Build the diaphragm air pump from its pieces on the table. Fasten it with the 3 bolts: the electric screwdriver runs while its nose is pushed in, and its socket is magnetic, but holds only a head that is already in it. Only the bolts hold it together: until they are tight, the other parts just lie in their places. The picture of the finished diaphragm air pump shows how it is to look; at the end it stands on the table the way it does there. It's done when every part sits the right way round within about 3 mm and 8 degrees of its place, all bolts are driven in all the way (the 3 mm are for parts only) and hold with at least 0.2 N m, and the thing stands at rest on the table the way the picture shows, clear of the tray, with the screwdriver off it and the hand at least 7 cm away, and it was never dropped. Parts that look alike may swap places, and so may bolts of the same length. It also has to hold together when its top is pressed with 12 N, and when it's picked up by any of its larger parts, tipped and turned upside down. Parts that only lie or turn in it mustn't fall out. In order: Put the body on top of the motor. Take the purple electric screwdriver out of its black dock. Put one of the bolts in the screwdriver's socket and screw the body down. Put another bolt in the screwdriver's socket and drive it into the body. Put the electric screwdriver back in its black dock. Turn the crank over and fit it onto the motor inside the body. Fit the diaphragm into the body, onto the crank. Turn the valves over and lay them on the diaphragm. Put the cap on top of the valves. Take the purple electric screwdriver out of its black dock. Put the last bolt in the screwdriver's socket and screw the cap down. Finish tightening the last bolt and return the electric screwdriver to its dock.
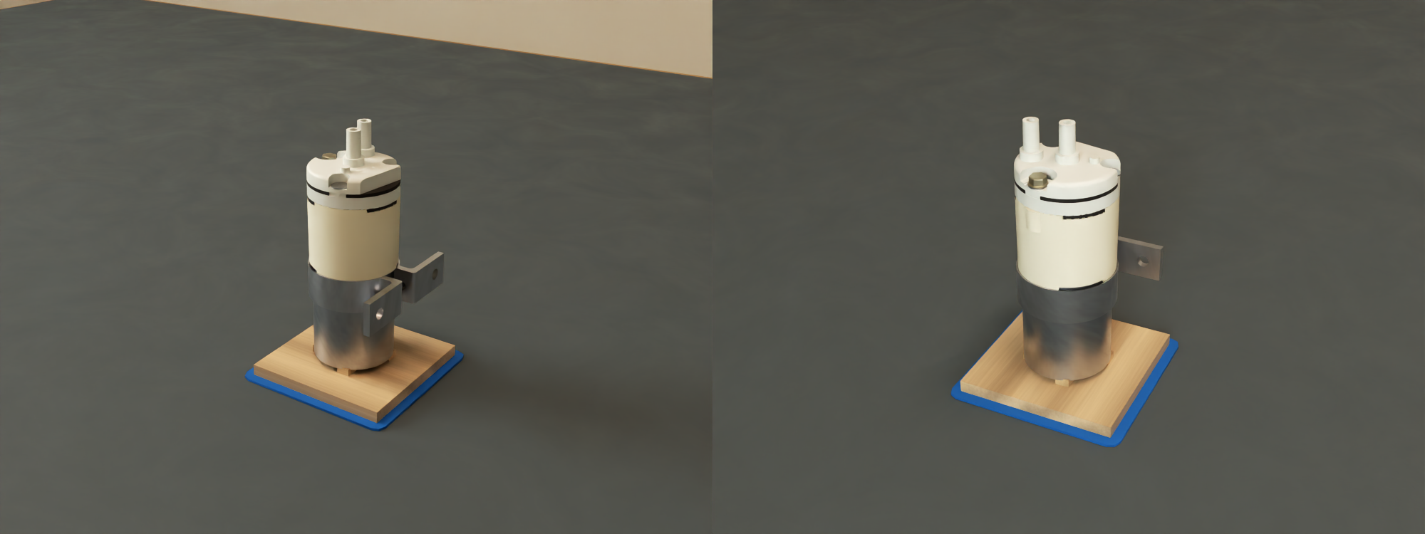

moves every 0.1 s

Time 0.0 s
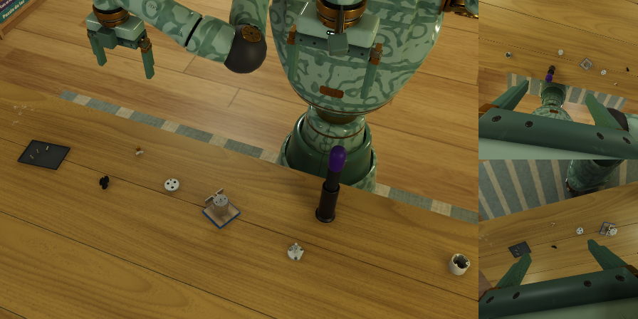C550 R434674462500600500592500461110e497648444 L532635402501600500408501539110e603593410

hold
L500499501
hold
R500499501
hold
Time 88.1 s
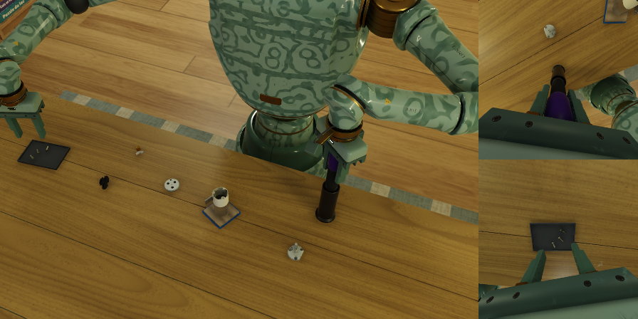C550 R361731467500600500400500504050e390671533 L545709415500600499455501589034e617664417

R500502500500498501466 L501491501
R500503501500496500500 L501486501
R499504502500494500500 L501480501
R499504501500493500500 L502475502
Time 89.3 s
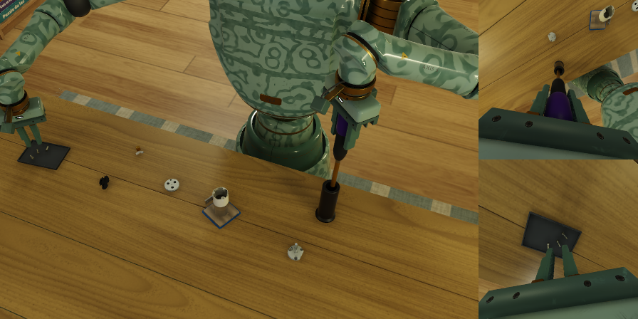C550 R360739468500600500406500465016e391673532 L546679414500600500459501591034e616644415

R499508502500492500500 L497486488500513500500
R499507502500495500500 L497494485500515500500
R499506502500496501500 L497501484500514500500
R499506502 L498505487500512500500e497505498
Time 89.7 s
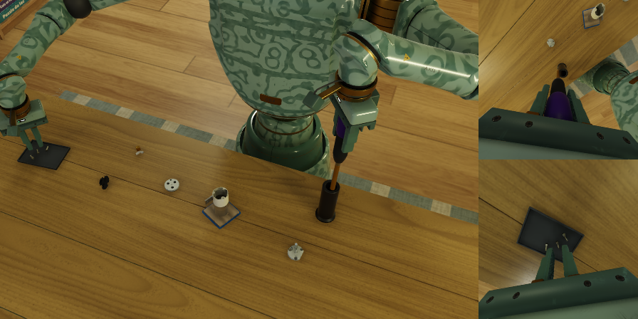C550 R359743468499600500410500457016e391674532 L544676408500600500478500598034e613644414

R499505501500499500500 L499507491499509500500
R500503501 L499506495499506500500e501500500
R501502500 L499503497500503500500
L500500499500501500500
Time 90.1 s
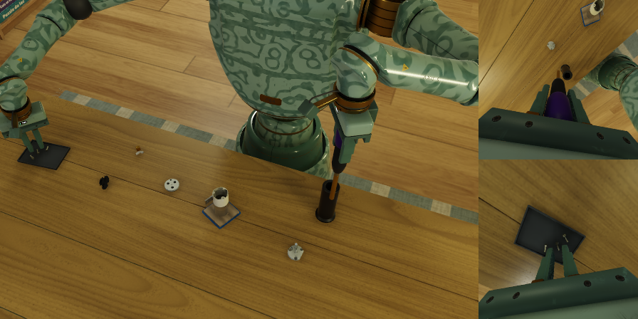C550 R359745469499600501410500456016e391675532 L544679404500600500488500599034e613645414

hold
R500499501
hold
hold
hold
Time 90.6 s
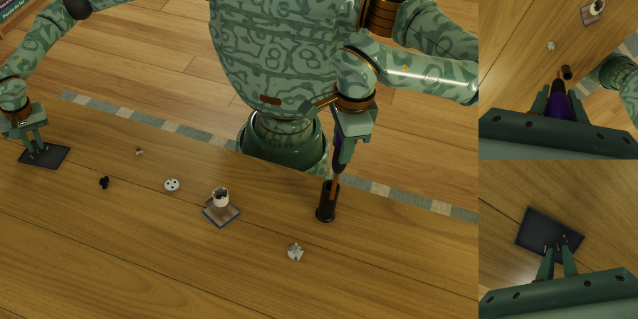C550 R359745469499600501410500456016e391675532 L544679404500600500488500599034e613645414

hold
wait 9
R500500500499500500497
R500500501499499500507
R500501501
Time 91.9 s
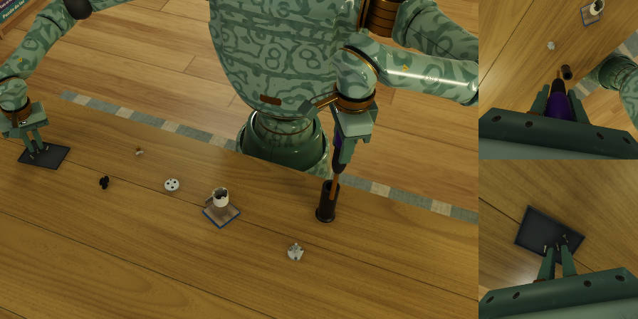C550 R359745469499600500411499455013e391675532 L544679404500600500488500599034e613645414

R500503501
R500505500
R499505500500499500500
R499505501
